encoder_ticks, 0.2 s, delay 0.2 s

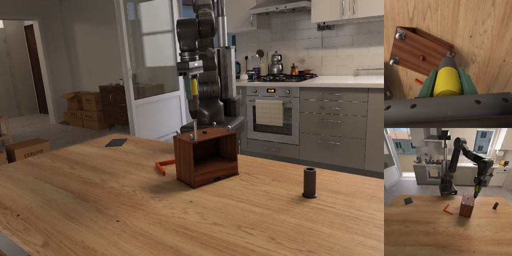R joints -25 30 75 1 76 116, 544 156 352, -1 1 -100, 100 -2 -1, 38. Torso joints 495. Base. Camera 1569 682 503, -86 -45 -23, -45 89 -7
1767,2385,2898,2055,2915,3363,38,495,0,0,2048

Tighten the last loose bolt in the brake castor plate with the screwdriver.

1766,2388,2901,2049,2912,3366,1,495,0,0,2048
